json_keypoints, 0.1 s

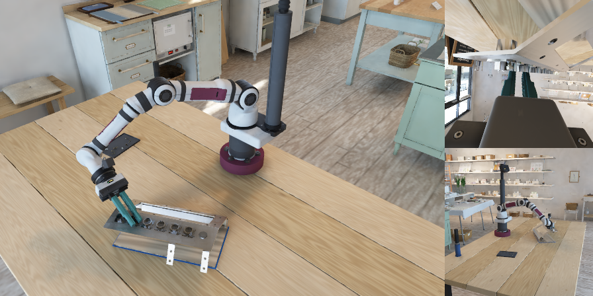R 520 54 127, 7 91 -41, -100 8 1, 10. Camera 838 678 850, -59 -55 -59, -68 73 0
{"arm": {"points": [511.7, -54.9, 176.9, 534.7, 53.0, 127.2, 504.7, 55.4, 127.6]}}

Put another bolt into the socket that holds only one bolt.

{"arm": {"points": [510.6, -64.1, 190.9, 533.6, 43.8, 141.2, 503.6, 46.2, 141.6]}}
